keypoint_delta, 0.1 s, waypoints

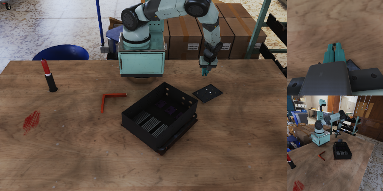R 369 852 1131, 0 98 18, 100 0 0, 6. Camera 897, 0 67 74, 100 0 0

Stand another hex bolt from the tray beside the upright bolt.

R500504497506496518497496517
